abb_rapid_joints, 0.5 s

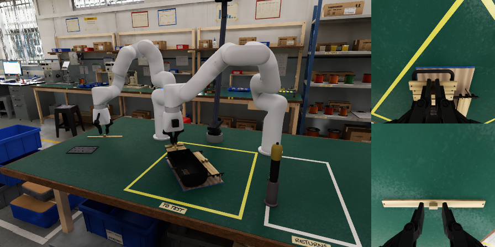R joints -23 6 -45 146 8 30 -98, 198 -689 50, 0 1 -100, 39 -92 -1, 34. L joints 40 21 24 114 -12 48 112, 300 -135 100, 0 1 -100, -65 76 1, 7. Camera 1280 342 530, -88 -37 -30, -38 92 -2
T_ROB_R: MoveAbsJ [-23.1,6.0,-45.2,146.0,8.4,30.3,-98.1], vmax, fine, tool0;
T_ROB_R: g_MoveTo 33.9;
T_ROB_L: MoveAbsJ [40.0,21.4,24.4,113.7,-11.9,47.8,111.5], vmax, fine, tool0;
T_ROB_L: g_MoveTo 6.7;

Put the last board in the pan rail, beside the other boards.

T_ROB_R: MoveAbsJ [-24.3,8.9,-43.3,146.0,13.1,28.3,-101.6], vmax, fine, tool0;
T_ROB_L: MoveAbsJ [40.5,22.2,23.9,114.3,-12.9,46.2,112.1], vmax, fine, tool0;
T_ROB_L: g_MoveTo 0.0;
